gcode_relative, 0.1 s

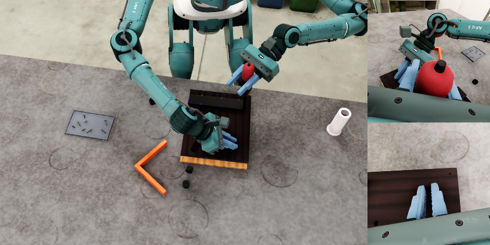R 603 -30 826, 3 73 -68, 100 -4 1, 11. L 502 -20 978, 53 -76 -37, -83 -56 -5, 34. Base. Camera 1154 -239 1830, -54 6 -84, 10 100 0

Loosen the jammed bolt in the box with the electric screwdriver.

T2 G91 G1 X-1.0 Y1.0 Z1.0 A0.0 B-0.2 C0.0 S10.1
